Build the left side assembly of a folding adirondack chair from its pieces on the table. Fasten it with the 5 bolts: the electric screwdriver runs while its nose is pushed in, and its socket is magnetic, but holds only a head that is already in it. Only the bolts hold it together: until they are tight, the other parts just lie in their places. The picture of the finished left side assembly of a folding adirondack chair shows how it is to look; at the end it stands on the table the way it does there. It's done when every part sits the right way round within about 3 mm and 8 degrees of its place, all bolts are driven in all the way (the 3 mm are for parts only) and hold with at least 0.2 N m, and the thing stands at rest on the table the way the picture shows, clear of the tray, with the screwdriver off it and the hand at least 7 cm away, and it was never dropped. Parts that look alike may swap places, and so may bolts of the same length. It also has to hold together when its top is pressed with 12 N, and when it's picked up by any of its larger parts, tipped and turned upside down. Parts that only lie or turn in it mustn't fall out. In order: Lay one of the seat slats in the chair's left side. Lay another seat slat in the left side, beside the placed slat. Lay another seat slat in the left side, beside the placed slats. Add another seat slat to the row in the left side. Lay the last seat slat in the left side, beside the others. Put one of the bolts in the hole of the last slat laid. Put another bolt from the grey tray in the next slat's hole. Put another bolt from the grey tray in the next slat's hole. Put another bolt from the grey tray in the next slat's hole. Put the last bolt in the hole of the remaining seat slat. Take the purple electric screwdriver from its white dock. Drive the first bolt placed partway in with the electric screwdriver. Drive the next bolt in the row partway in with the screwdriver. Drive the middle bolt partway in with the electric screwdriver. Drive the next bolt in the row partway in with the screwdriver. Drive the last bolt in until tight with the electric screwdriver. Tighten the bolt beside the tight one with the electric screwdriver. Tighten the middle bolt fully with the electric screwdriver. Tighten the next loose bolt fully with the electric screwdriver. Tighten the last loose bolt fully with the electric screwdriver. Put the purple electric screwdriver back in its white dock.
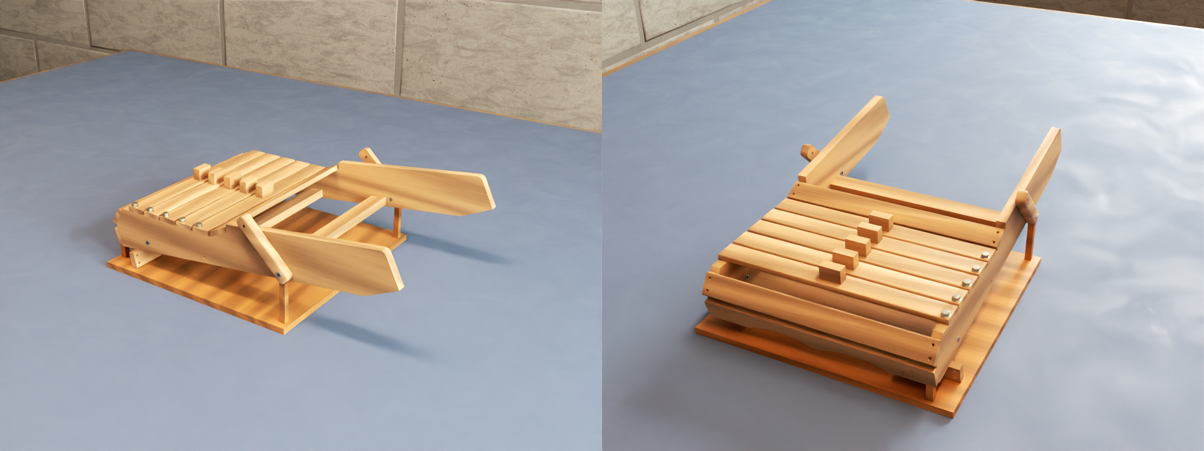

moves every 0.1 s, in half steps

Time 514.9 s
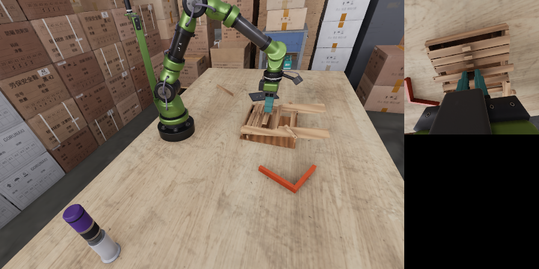C537 R560605422499600500541500591017e495505424

R502514501
R500510500e503502492
R498510499
R498508499
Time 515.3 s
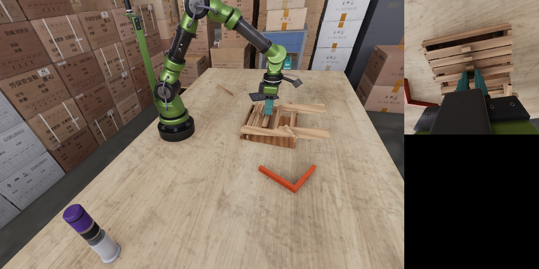C537 R560607422499600500541500591017e496505423

R499506502
R500504500
hold
hold
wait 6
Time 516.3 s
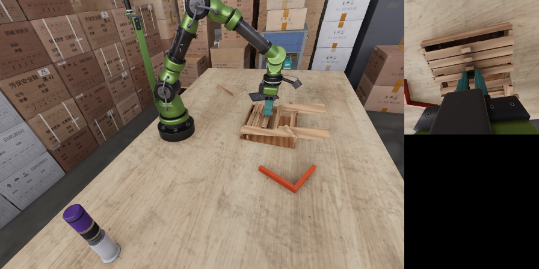C537 R560608422499600500541500591017e496506422

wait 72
R500502500
R500504497
R500506497
hold
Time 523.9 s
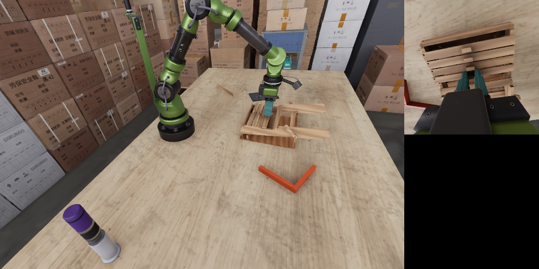C537 R560609422499600500541500591017e497506422

R500504500
R500504500
R500504500e501502491
hold
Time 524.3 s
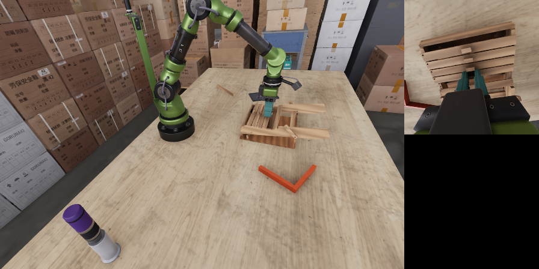C537 R560609422499600500541500591017e497506422

R500502500
R500504500
hold
R500504500
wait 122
